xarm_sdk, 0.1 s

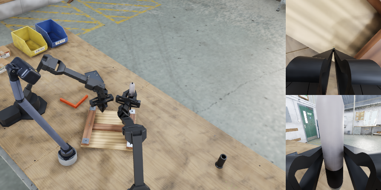R 509 4 188, 89 46 0, 46 -89 1, 32. L 364 121 25, 0 -1 -100, -95 32 0, 2. Camera -453 -778 1339, 59 43 -69, 66 -74 10
right.set_servo_cartesian([508.7, 3.5, 187.7, 69.2, -89.2, 137.9])
right.set_gripper_position(409)
left.set_servo_cartesian([364.4, 121.5, 24.6, -179.8, -0.3, -108.7])
left.set_gripper_position(23)

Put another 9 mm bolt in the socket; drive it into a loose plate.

right.set_servo_cartesian([508.7, 3.5, 187.4, 67.9, -89.2, 139.3])
right.set_gripper_position(276)
left.set_servo_cartesian([363.5, 122.5, 17.7, -180.2, 0.0, -108.5])
left.set_gripper_position(0)
